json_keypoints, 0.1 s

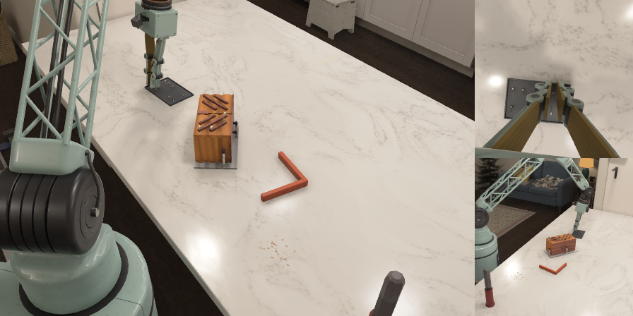R 802 183 46, -15 11 -98, 57 82 0, 11. Base. Camera -384 -426 822, 73 20 -65, 26 -97 0
{"arm": {"points": [820.3, 169.8, 163.5, 792.9, 170.1, 45.6, 810.8, 195.8, 45.7]}, "base": [0.0, 0.0, 0.000]}

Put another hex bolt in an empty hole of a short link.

{"arm": {"points": [820.5, 170.1, 159.5, 793.0, 170.0, 41.6, 810.6, 195.9, 41.7]}, "base": [-0.1, -0.1, 0.000]}
